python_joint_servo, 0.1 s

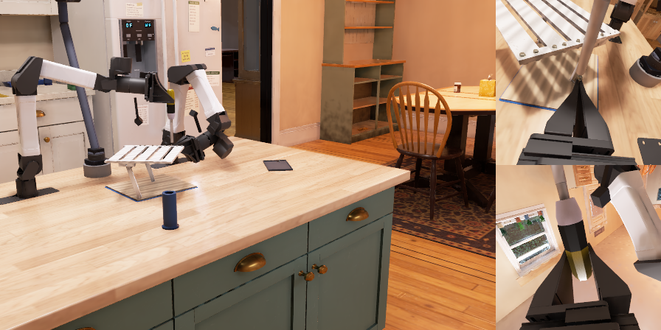R joints 77 1 106 -11 120 3, 254 163 287, 68 73 -9, -73 68 0, 27. L joints -13 10 138 69 23 50, 250 170 116, -3 -95 -31, -100 3 0, 1. Camera 1772 -1031 548, -67 70 -25, 72 69 0
right.servo_j([1.339, 0.023, 1.848, -0.196, 2.086, 0.048])
right.gripper.move(0.027)
left.servo_j([-0.227, 0.179, 2.415, 1.203, 0.408, 0.871])
left.gripper.move(0.001)

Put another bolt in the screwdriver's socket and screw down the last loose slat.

right.servo_j([1.339, 0.024, 1.846, -0.197, 2.086, 0.048])
right.gripper.move(0.017)
left.servo_j([-0.226, 0.179, 2.417, 1.203, 0.407, 0.871])
left.gripper.move(0.000)
